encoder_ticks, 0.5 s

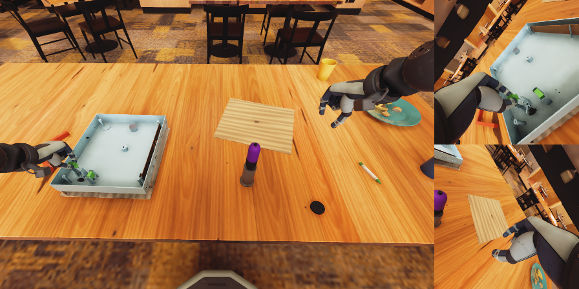R joints 152 58 60 111 70 -15 -50, 473 -267 263, 0 0 -100, 97 26 0, 20, tips 13 16 105, 13 62 106, 6 37 62, -8 34 55. L joints 146 94 50 112 67 6 -74, 449 430 102, 6 -6 -100, -100 3 -6, 0, tips 13 -31 105, 13 -48 106, 6 -38 53, -8 -36 47. Torso joints 602. Base. Head 0 50. Camera 130 1 571, 64 0 -77, 0 -100 0
3773,2706,2728,3308,2847,1876,1479,20,13,16,105,13,62,106,6,37,62,-8,34,55,3705,3120,2622,3318,2806,2119,1209,0,13,-31,105,13,-48,106,6,-38,53,-8,-36,47,602,0,0,2048,2048,2616

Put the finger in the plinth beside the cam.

3773,2706,2728,3308,2847,1876,1479,20,13,16,105,13,62,106,5,37,62,-8,34,55,3696,3142,2607,3280,2770,2061,1194,1,14,-40,102,15,-38,102,6,-38,53,-8,-36,47,602,0,0,2048,2048,2617
